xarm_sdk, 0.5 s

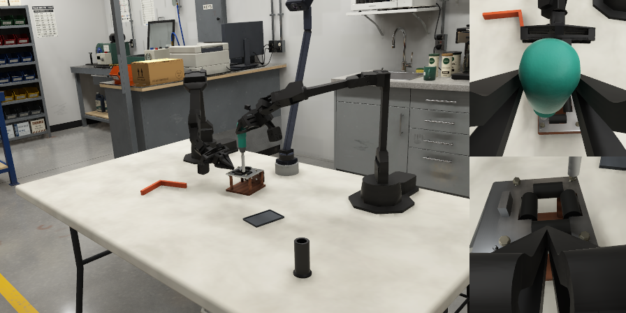R 271 -52 83, -14 87 -47, 99 16 0, 0. L 287 34 244, 8 -78 -62, -99 -10 0, 34. Camera 1430 1217 632, -65 -70 -28, -72 69 -6
right.set_servo_cartesian([271.4, -51.8, 83.4, -179.6, -62.1, 98.9])
right.set_gripper_position(0)
left.set_servo_cartesian([287.2, 33.6, 243.7, -179.8, -51.6, -84.2])
left.set_gripper_position(438)

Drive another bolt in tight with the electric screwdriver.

right.set_servo_cartesian([271.4, -52.0, 83.4, -179.6, -62.1, 99.0])
left.set_servo_cartesian([291.5, 36.0, 242.1, -179.9, -51.7, -83.9])
left.set_gripper_position(309)
